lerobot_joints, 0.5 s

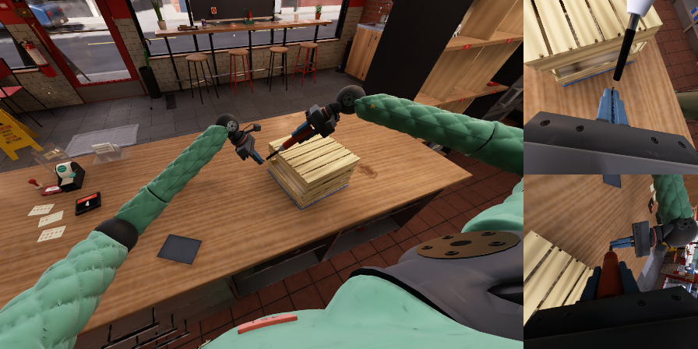R joints 27 80 -28 122 -73 55 -127, 643 -380 1102, 29 64 -71, 30 64 71, 30. L joints 53 8 -59 89 77 -86 132, 706 -249 969, -25 -53 -81, -90 43 0, 2. Torso joints 763. Base. Head -21 46. Camera 138 -36 1522, 64 -25 -73, -36 -93 0
{"right_j1.pos": 26.7, "right_j2.pos": 80.4, "right_j3.pos": -28.2, "right_j4.pos": 122.0, "right_j5.pos": -73.2, "right_j6.pos": 55.4, "right_j7.pos": -126.5, "right_grip.pos": 28, "left_j1.pos": 52.6, "left_j2.pos": 7.6, "left_j3.pos": -58.5, "left_j4.pos": 89.1, "left_j5.pos": 77.0, "left_j6.pos": -85.7, "left_j7.pos": 131.9, "left_grip.pos": 2, "t1.pos": 762.7, "forward.pos": 0.0, "left.pos": 0.0, "turn_left.pos": 0.0, "pan.pos": -21.2, "tilt.pos": 45.9}

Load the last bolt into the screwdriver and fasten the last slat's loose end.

{"right_j1.pos": 26.7, "right_j2.pos": 80.4, "right_j3.pos": -28.1, "right_j4.pos": 122.0, "right_j5.pos": -73.0, "right_j6.pos": 55.2, "right_j7.pos": -126.6, "right_grip.pos": 19, "left_j1.pos": 53.1, "left_j2.pos": 6.9, "left_j3.pos": -58.4, "left_j4.pos": 89.5, "left_j5.pos": 77.0, "left_j6.pos": -86.2, "left_j7.pos": 133.1, "left_grip.pos": 0, "t1.pos": 762.8, "forward.pos": 0.0, "left.pos": 0.0, "turn_left.pos": 0.0, "pan.pos": -21.2, "tilt.pos": 45.9}
